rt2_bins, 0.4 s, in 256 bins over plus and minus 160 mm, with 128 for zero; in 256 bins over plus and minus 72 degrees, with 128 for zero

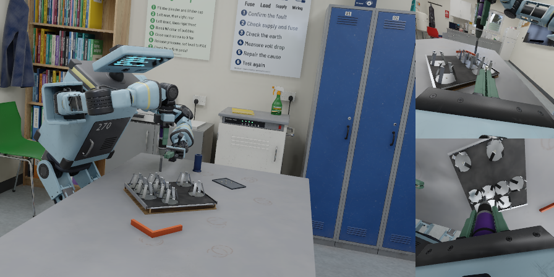R 476 -102 244, 1 1 -100, 78 -63 0, 33. L 376 103 123, 25 -97 1, -97 -25 0, 2. Base. Camera 1483 -1686 649, -44 88 -20, 88 47 11

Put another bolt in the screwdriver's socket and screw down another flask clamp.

0 98 188 145 128 128 103 255 128 128 128 128 128 128 254 128 128 128
